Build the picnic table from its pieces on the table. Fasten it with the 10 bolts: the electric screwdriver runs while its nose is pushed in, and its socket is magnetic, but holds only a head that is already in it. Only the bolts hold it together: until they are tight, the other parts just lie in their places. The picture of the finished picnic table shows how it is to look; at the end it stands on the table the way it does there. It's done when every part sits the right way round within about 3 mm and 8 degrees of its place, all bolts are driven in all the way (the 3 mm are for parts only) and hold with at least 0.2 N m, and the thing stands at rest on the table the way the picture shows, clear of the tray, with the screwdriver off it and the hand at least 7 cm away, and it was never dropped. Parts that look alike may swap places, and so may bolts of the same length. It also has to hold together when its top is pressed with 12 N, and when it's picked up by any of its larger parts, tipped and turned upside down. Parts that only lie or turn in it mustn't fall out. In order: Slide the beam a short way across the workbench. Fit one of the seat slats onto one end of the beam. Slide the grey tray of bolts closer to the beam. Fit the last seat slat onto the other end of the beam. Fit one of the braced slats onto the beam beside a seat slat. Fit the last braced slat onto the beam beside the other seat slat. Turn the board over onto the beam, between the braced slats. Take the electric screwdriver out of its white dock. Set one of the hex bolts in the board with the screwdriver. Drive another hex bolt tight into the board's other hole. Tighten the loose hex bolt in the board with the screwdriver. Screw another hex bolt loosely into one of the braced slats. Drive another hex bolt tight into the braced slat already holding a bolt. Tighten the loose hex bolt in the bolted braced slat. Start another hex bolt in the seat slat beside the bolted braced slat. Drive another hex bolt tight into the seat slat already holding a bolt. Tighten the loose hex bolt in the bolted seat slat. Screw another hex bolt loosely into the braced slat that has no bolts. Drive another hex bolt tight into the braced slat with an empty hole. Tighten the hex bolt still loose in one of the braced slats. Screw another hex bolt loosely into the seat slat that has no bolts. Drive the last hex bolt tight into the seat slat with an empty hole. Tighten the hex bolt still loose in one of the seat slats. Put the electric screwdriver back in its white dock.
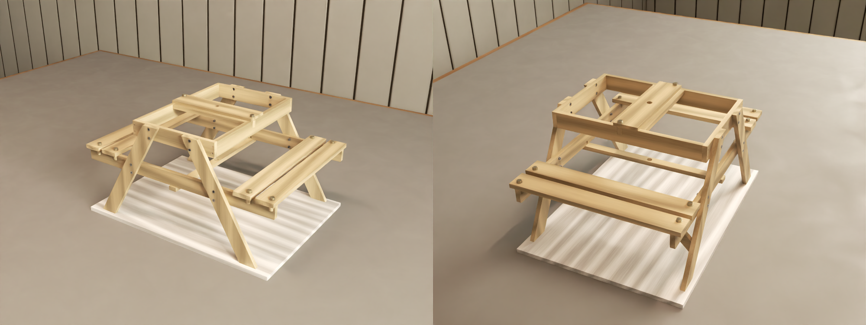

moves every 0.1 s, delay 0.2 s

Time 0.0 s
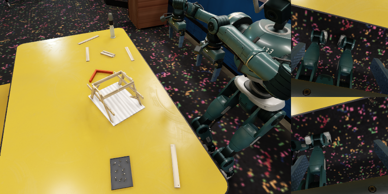C545 R541642510500600500463500593110e575621568 L565633423501600500463500593110e597590355

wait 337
L501500502501499500500
L502500505504498499500
L503501508506496498500e502502496
L504501511509495497500
L506499514511493496500e503502494
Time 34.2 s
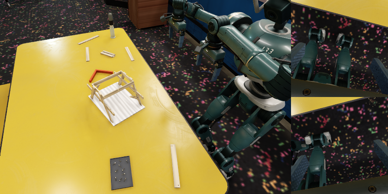C545 R541642510500600500463500593110e575621568 L566633424502600504461497592110e597590355

L507498517514491495500e504501492
L508496520516489494500
L509493523518487492500e505505490
L509489525520486490500e507504490
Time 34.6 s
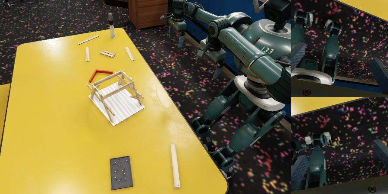C545 R541642510500600500463500593110e575621568 L568632431506597522450484585110e598591353

L508484526522484488500e507506488
L507479527524481486500e507507487
L505473526525479483500e508508486
L501468523527478480500e509509486
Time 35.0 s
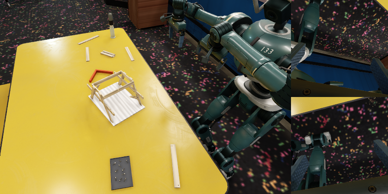C545 R541642510500600500463500593110e575621568 L572625444512581557426469559110e601594347

L497463520528477478500
L492458515528475475500e511509485
L485455508529474471500e513508485
L478454501530474469500
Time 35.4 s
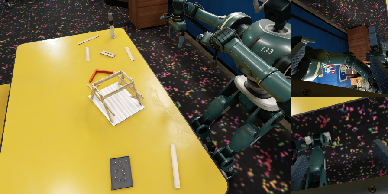C545 R541642510500600500463500593110e575621568 L571609452507547588403482517110e606598341

L472455492532473467500e514511484
L466457482532473465500
L460463471533473463500
L456471461534473462500
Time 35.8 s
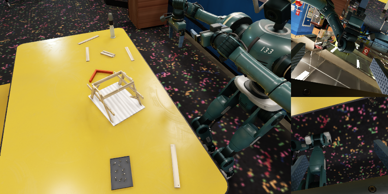C545 R541642510500600500463500593110e575621568 L559589448481505598407532480110e612601334

L454482452534474462500
L455493445535474462500
L458505438535473461500
L463517433535472461500
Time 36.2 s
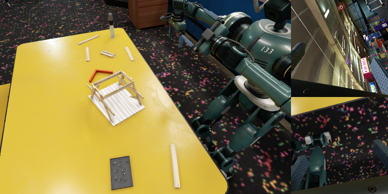C545 R541642510500600500463500593110e575621568 L540582428439480577451586483110e619606328

L470530430534472463500
L478541429533471464500
L487545427534470465500
L497546426534469466500
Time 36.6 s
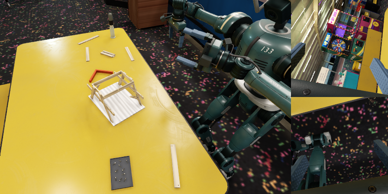C545 R541642510500600500463500593110e575621568 L528591401409491541499598519110e626609324

L507545428534468467500
L518544435532469469500e518506494
L527543445530471471500
L534542455527472472500
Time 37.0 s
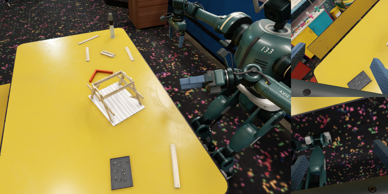C545 R541642510500600500463500593110e575621568 L531614367406534498520562576110e637613320

L540539464524474472500
L544534473522476474500
L546528480519478476500e514504497
Re499502500 L546523486517481477500
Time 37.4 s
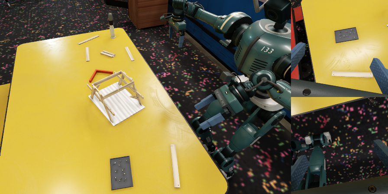C545 R541642510500600500463500593110e575621568 L545629353428568486506526596110e643614319

L544519490515483478500
L541514493512485480500
L538509496510488483500
L534506498508490485500
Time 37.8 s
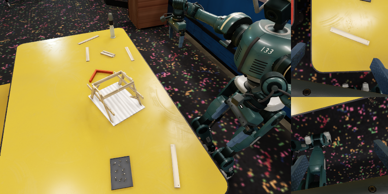C545 R541642510500600500463500593110e575622568 L565639348458590490482503598110e649615318

L529503499506492487500
L524501499505494489500
L519501499504495491500
L513501500503496494500
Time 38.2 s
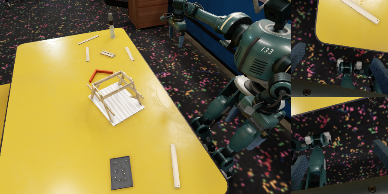C545 R541642510500600500463500593110e575621568 L581641347481598497467497594110e654615317

L507500500501498496500
hold
L500500500
L500500500
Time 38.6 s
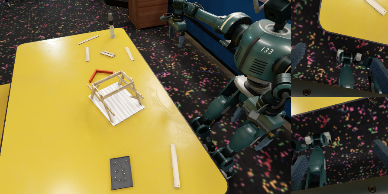C545 R541642510500600500463500593110e575622568 L585641347487599499463496593110e655615317

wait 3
R500500499
R501501497498500499500
R502501493496501499500
R504502488494502498500
R506502483492502497500
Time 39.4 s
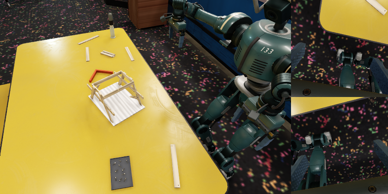C545 R542643510501600499463501593110e575622568 L585641347487599499464497593110e655615317

R508502478490502495500
R509501474488503494500
R511499471486505493500e501498501
R514497468484506491500
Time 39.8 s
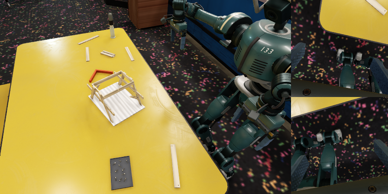C545 R544643503505599488466514593110e575622568 L585641347487599499464497593110e655615317

R517494464483508488500
R518490461482509486500
R518485459480511483500e501498501
R519480459479513480500 Le500503500
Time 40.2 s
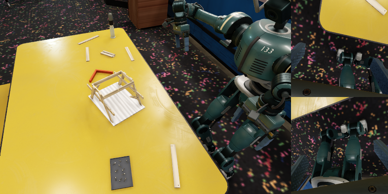C545 R551642487519590462481542589110e574623568 L585641347487599499464497593110e655615317

R518474460479514477500e502497502
R515468460479516473500 Le499503500
R510462462479518469500e503494502
R505460465480518465500 Le500504500
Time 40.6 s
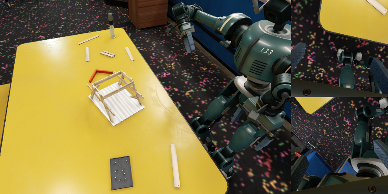C545 R559633470533566433515567573110e574623568 L585641347487599499464497593110e655615318

R496456469481520463500e502495502
R488457474483521459500 Le499503500
R478458479484522456500e503493502
R469465484484521452500 Le500504500
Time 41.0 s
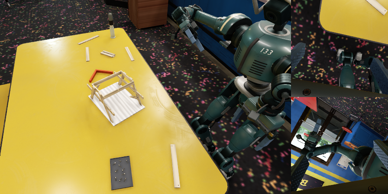C545 R561618456536530412561564547110e574623568 L585642347487599499464497593110e655615318

R459470489486522450500e502496501
R451478495487522447500 Le499504500
R443480501486522446500e499495499
R439485507484521444500 Le499504500
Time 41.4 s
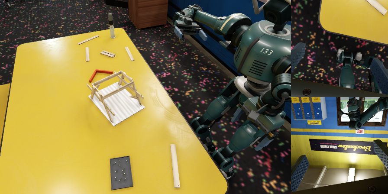C545 R549603449512492401599510511110e575623568 L585642347487599499464497593110e655615318

R437491512484521443500
R440503516483520443500 L500502500501500500500
R446513519482520444500
R454524520482520444500
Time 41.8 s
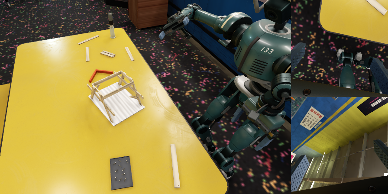C545 R524596451467480408573433489110e573622567 L585642347487599499464497593110e655616317

R462532521483520446500e494497496
R471539521484520448500 Le500500500
R481543521485521450500e494497496 L501500500
R491543521486522452500 Le499503500
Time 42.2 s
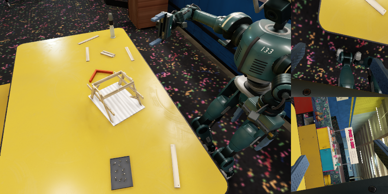C545 R504604459433502426496400501110e570622565 L585642347487599499464496593110e655615317

R500538521487523455500e493495495
R507536519489524457500
R513531519491524461500
R519529518493523464500e494495496
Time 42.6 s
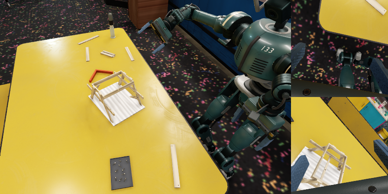C545 R499624469428546447432436537110e567620563 L585642347487599499464496593110e655616317

R523525517496522466500
R525520516498521469500
R527516516500519473500
R527512515502518476500
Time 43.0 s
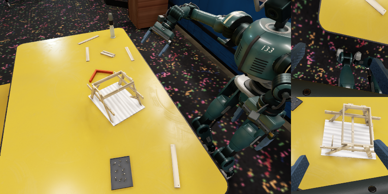C545 R506635476443573462426476563110e565619561 L585641347487599499464496593110e655615317

R526509514503517478500e496494496
R524506513504515481500 Le499501500
R522504513504512484500e498496498
R520502511504510486500 Le498504500
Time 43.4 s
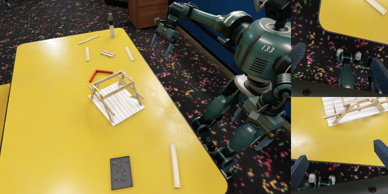C545 R518640483469592478444501583110e563617559 L585641347487599499464496593110e655615317

R517499510504509489500
R514500508504507491500
R510499506503505493500
R507500504502504495500
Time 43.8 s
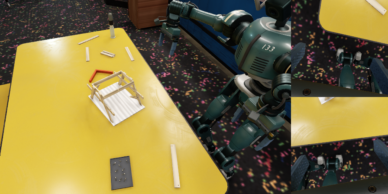C545 R526641487483598486457505590110e562617559 L585642347487599499464496593110e655616317

R504500503502502497500
Re501496500
R500500500500500500500
hold
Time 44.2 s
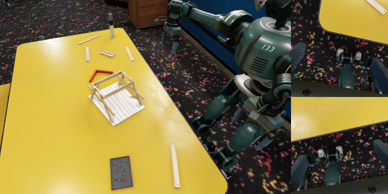C545 R529641489490599491463505593110e562617558 L585642347487599499464496593110e655616317

hold
R500500500
hold
hold
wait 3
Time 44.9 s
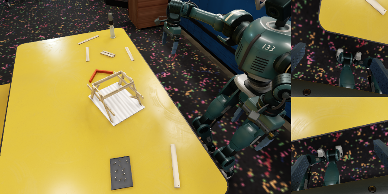C545 R529641489490599491463505593110e562616558 L585642347487599499464496593110e655615317

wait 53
B501500500
B509500500
B522500500
B537500500
B549500501
B557500501
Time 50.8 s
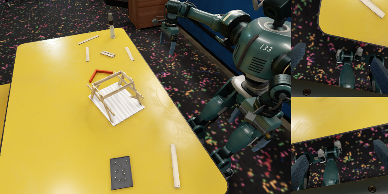C545 R522641486489599491463505593110e554616555 L577641344487599499464496593110e647615314

B559500501
B558500500
B553500500
B544500500
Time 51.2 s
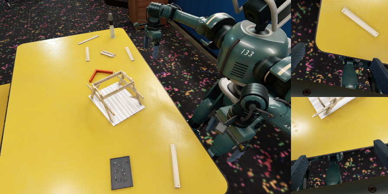C545 R498641477490599491463505593110e530616546 L554642335487599499463496593110e624615305

B531500501
B516500500
hold
hold
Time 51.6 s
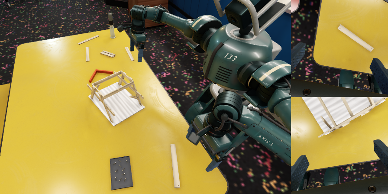C545 R484641471490599491463505593110e517616540 L540642329487599500463496593110e610615300

hold
hold
hold
hold
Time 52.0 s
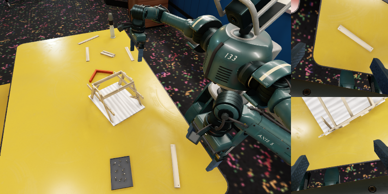C545 R485641472490599491463505593110e517616541 L541642330487599499463496593110e611615300

hold
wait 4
R499503499500499500460
R495511495501497499460
R491520490503494498460
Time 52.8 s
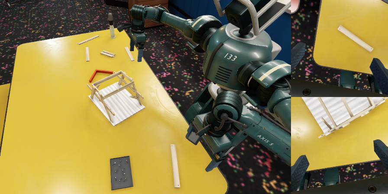C545 R484641472490599491462505592106e517616541 L540642330487599499463496593110e611615300

R486529486504491498460
R483535484504489497460
R483537484504488497461
R484535484504489497500
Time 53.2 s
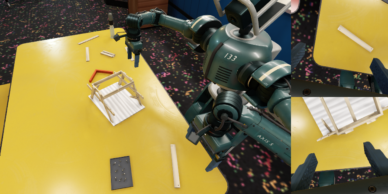C545 R480651467494600494453502588074e513618537 L540642330487599499463496593110e611615300

R486530486503491497500
R489523490502492498500
R493515493501495499500
R497509495501497500500
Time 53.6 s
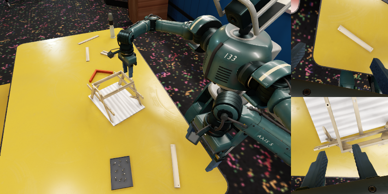C545 R473666460500600499439500579040e506625527 L540642330487599499463496593110e611615300

R499504497
hold
R500500500
hold
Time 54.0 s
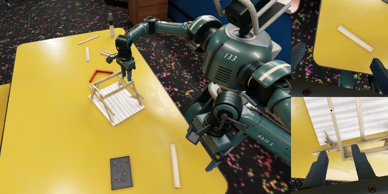C545 R472669459500600500437500577040e505626525 L540642330487599499463496593110e611615300

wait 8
R500503501500500499490
R501510501
R501517501
R501521501
R500521501
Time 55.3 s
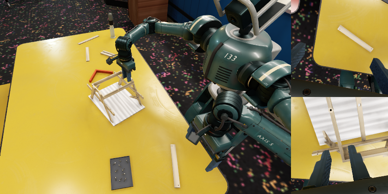C545 R472672459501600500437500577030e505626525 L540642330487599499463496593110e611615300

R500517500e502502502
R500513500
R500511500
R500509500
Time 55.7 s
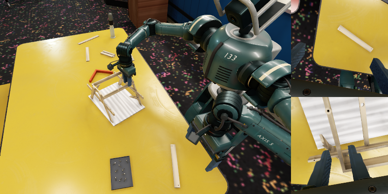C545 R472680459500600500437500577030e506629526 L540641330487599499463496593110e611615300

hold
hold
R500500500499500501470
hold
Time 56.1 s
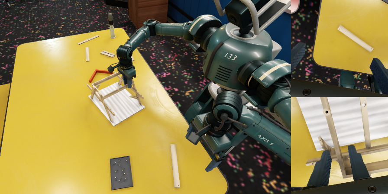C545 R472683459501600500437500577030e506630526 L540642330487599499463496593110e611615300

R500500501500500500500
hold
hold
hold
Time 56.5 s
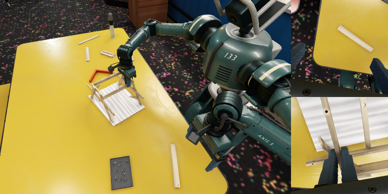C545 R472683459500600500437500577005e506630526 L540642330487599499463496593110e611615300

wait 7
R504499501
R512499505
R520499507
R523499508
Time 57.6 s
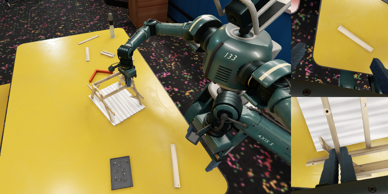C545 R473683460500600500437500577005e507629526 L540642330487599499463496593110e611615300

R523499508
R523499508
R522499507
R517499506
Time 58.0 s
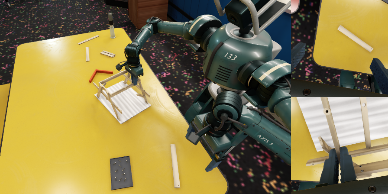C545 R483683463500600500436500577005e511629532 L540642330487599499463496593110e611615300

R511499504
R505499502
hold
hold
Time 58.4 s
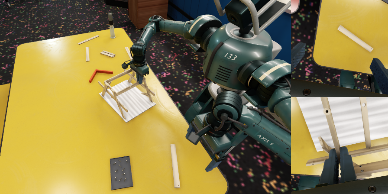C545 R489683466500600500436500577005e514628537 L540642330487599499463496593110e611615300

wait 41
R500500500500501500525 L500503503500498500460
L499512510501493499460
R500496500 L498522519502487498460
R500486500 L497532528502481498467
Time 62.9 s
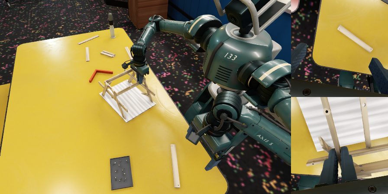C545 R489683466500600500437500577011e514628537 L540643331487599499461496592101e611615300

R499474501 L496538534502478498500
R498464502499502500500 L496541536503477498500
R496458503498505501500 L497542536503476498500
R495454505498509503500 L497542536502476498500
